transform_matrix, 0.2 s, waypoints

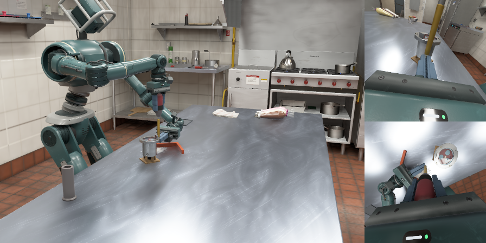R 481 -106 225, 2 -1 -100, -32 -95 1, 36. L 481 -97 72, -7 -99 -11, -100 7 0, 2. Base. Camera 1095 -1598 553, -31 92 -24, 95 32 1
right matrix: 0.946 -0.325 0.018 0.481 -0.325 -0.946 -0.013 -0.106 0.021 0.006 -1.000 0.225; gripper: 0.036
left matrix: -0.005 -0.998 -0.070 0.481 -0.112 0.070 -0.991 -0.097 0.994 0.003 -0.113 0.072; gripper: 0.002
base: 0.000 0.000 0.000

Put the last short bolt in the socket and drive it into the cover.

right matrix: 0.945 -0.326 0.019 0.481 -0.326 -0.945 -0.012 -0.106 0.022 0.005 -1.000 0.221; gripper: 0.000
left matrix: -0.006 -0.997 -0.071 0.481 -0.108 0.071 -0.992 -0.097 0.994 0.002 -0.108 0.074; gripper: 0.003
